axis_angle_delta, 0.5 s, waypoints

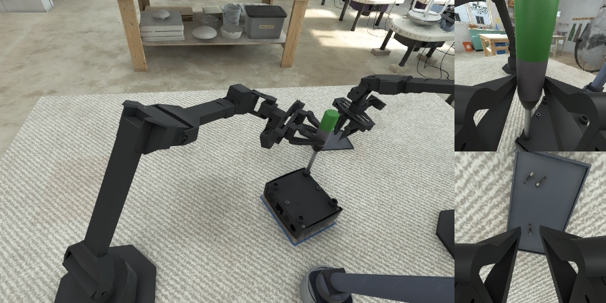R 466 -245 40, -1 6 -100, 97 25 0, 25. L 287 -46 210, -63 -76 -13, -77 64 1, 32. Camera -121 261 625, 67 -13 -73, -14 -99 5

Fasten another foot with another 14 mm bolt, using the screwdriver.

right position: 0.0 0.0 -1.4; rotation: 0.45 0.28 0.85 0.6; gripper: 1.5
left position: -0.1 0.0 0.4; rotation: -0.52 -0.73 -0.44 0.4; gripper: 2.7
